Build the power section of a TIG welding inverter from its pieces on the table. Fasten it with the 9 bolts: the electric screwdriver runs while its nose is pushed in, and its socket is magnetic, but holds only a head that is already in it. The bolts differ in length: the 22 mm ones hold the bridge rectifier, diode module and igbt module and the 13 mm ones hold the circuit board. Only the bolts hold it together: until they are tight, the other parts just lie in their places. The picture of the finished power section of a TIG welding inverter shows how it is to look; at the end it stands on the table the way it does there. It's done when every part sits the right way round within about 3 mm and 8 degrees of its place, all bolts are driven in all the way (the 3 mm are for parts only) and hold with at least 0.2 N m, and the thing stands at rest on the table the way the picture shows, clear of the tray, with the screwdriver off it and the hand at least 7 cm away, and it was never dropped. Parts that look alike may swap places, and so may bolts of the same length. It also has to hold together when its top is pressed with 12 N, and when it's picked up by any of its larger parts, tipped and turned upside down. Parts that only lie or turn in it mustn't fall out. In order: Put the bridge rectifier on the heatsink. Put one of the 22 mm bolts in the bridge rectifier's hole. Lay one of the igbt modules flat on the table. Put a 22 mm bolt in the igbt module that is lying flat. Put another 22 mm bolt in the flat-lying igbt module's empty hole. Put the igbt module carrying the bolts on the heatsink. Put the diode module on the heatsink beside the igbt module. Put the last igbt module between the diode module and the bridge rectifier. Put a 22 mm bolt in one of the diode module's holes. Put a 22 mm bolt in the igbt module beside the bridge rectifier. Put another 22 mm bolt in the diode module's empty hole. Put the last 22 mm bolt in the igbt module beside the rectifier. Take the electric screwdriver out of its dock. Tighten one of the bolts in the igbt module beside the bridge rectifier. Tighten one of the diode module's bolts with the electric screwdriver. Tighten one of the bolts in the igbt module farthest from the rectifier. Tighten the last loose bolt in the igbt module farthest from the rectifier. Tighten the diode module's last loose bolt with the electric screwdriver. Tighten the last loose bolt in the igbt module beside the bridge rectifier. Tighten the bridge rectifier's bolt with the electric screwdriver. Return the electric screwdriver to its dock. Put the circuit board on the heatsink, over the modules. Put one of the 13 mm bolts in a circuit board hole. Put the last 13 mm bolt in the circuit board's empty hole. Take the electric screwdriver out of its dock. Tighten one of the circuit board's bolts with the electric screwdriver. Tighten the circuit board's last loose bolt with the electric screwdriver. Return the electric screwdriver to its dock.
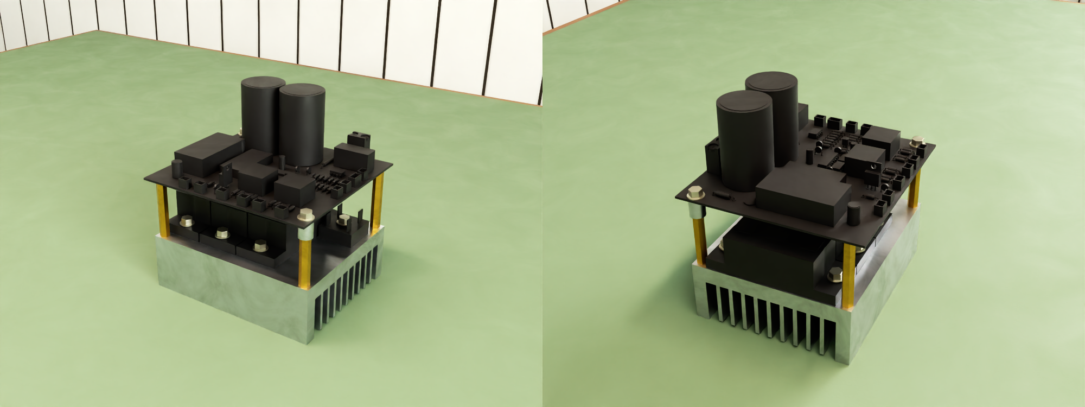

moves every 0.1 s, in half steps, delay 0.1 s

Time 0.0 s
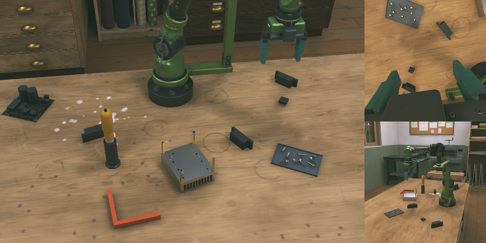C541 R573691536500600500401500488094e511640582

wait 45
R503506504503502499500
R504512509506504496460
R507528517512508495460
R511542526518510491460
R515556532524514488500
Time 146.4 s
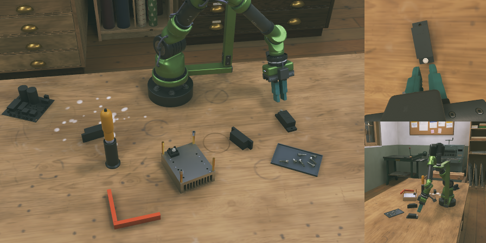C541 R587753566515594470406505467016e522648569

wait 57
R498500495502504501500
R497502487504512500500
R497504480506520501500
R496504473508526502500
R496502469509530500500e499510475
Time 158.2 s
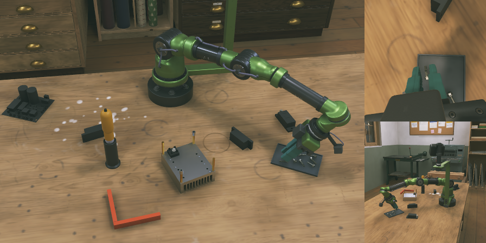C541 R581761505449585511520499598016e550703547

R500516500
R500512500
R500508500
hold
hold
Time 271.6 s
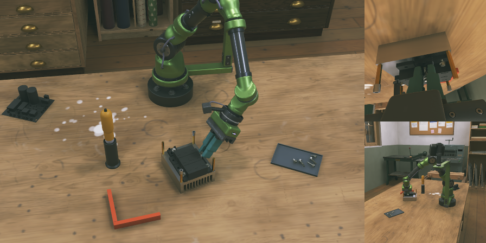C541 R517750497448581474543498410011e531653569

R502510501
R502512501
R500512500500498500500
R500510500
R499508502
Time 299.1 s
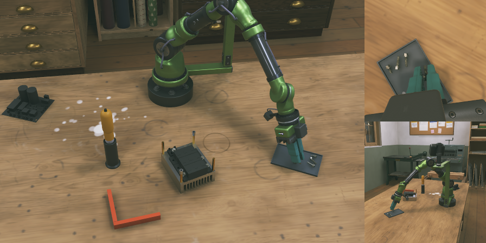C541 R590760500527590467431494428011e536659566

R450494506510482530500
R447494507513480527500
R442492504514478525500
R441494506513476522500
R437494508512474520500
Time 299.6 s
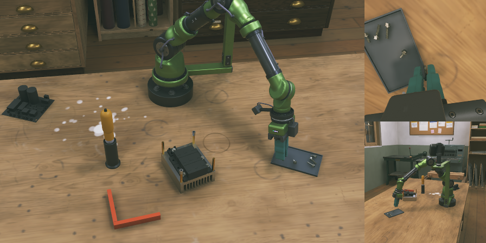C541 R576758502508598480448487415011e534657564

R433492508511472517500
R433490508510470516500
R433488508508470515500
R433488508504468513500
R430488505503468513500
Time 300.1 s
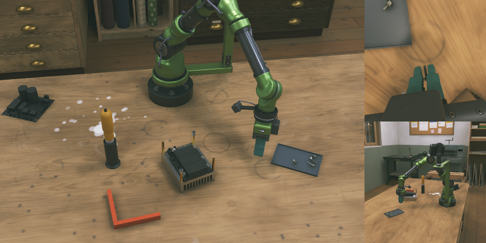C541 R559755504496599490475489404011e526653563

R430488505501468516500
R433488504499470520500
R438488502497474523500
R442488499495476527500e502492521
R444490500494478529500
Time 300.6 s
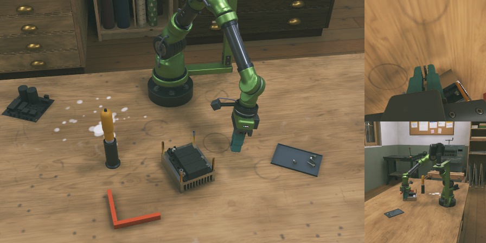C541 R540752505483598487506488401011e519648566

R446490499494480529500
R449492499495482531500
R454490501496484534500
R459488501496486534500
R459488501496488534500
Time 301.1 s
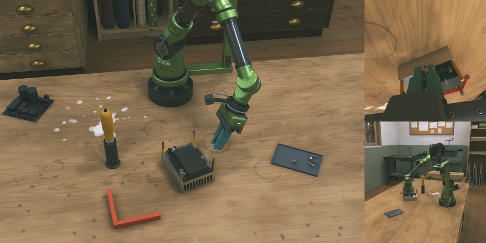C541 R526749505460589477528488405011e522647570

R462490500498488535500
R464490500500490536500
R467496499499492533500e522514493
R473502500499494529500
R481512502499496520500
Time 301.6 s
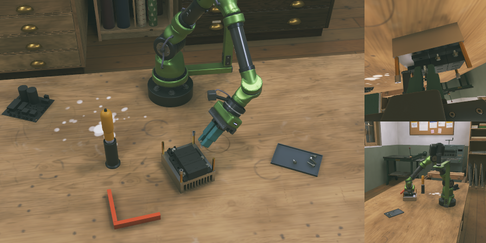C541 R516746504437572470540497409011e528650571

R487518503500496513500
R493518501
R500516500
R503510499
hold
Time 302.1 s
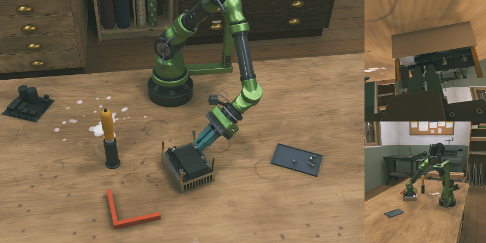C541 R513750505430564468543501410011e533654569

R500500500
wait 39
R500502500
R500506500
R502508501
R502510501
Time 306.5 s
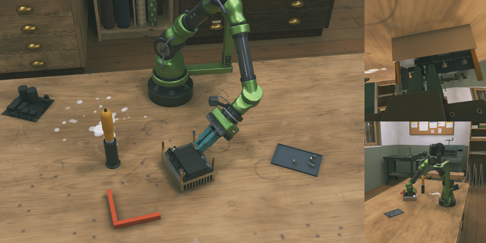C541 R513751505430564468543501410011e533655569

R502510501
R502508501
R500506500
R500504500
R500502500
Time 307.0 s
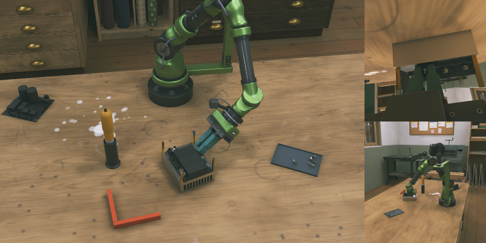C541 R513754505430564468543501410011e534656568

hold
hold
R500500500500500500515
R500500500500500500505
hold
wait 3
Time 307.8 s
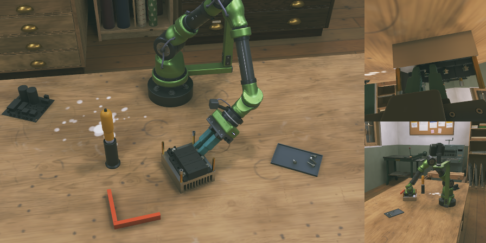C541 R513754505430564468543501410016e534656568

hold
R502496501
R504490502
R507478504
R512464506e476480508
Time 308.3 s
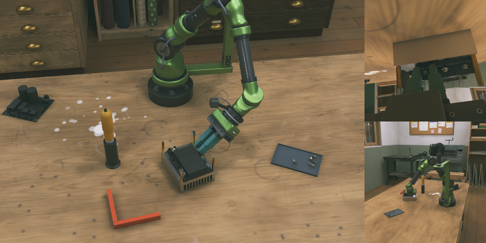C541 R514752505430564468543501410016e534655568

R515462506
R512470506
R509482505
R504492502
hold
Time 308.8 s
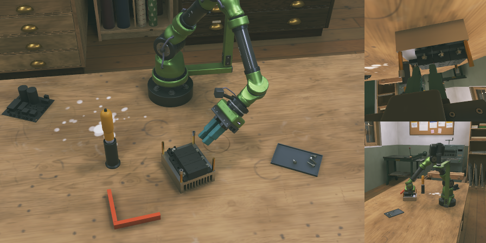C541 R517745507431564468543501410016e530651571

hold
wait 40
R504500500
R515502501502500496500
R532504503506500492540
R551506506510498489540
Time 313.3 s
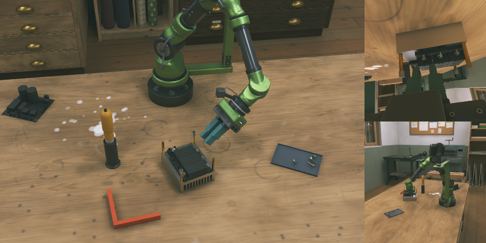C541 R519745507432566469543502410016e530651571

R570508509514498485540
R588508509518498482540
R597508509519498481540
R600510511520498479530
R601510509520498479500
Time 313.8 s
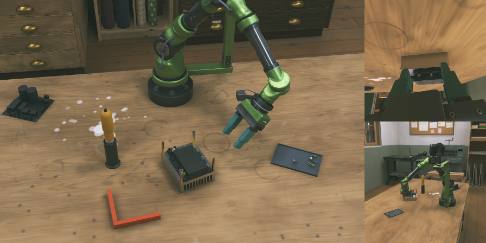C541 R541747509443580479545508411061e532654569

R597510507518496478500
R597510507518496478500
R599510508518496478500
R601510509519496476500
R601508509519496476500
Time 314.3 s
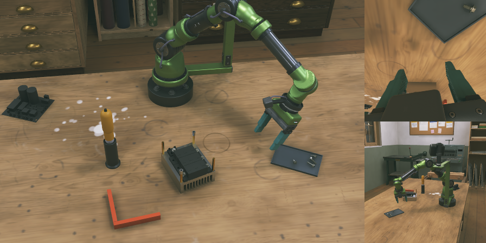C541 R569750512461592493550515415070e537661562

R598506510518496478500
R599508513518496478500
R596512511516498477500
R589516510515498479500
R575518507511498483500
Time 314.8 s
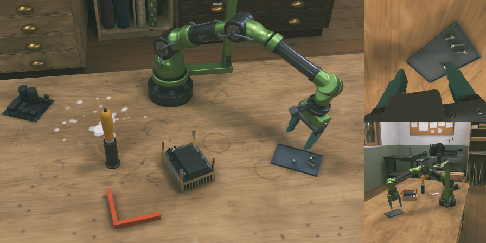C541 R595752515481598509556518419070e544675555

R554522505509498487500
R532522503505498491500
R513520500502500496500
R504514500
hold
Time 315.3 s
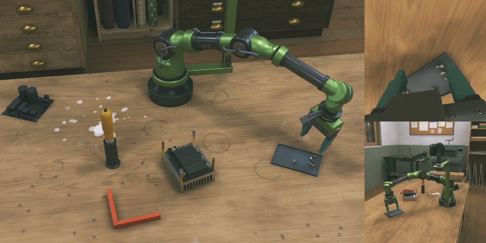C541 R606758517489598515559518421070e549687552

hold
hold
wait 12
R500504500
R500514500
R500522500
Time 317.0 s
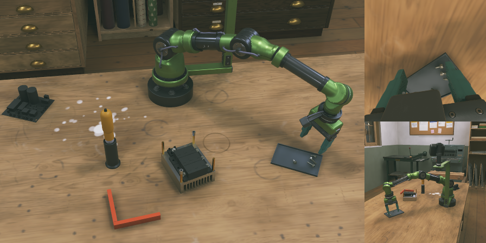C541 R606758516489598514559518421070e549687552

R503524499
R503520499
R500514500
R500508500
R499504502
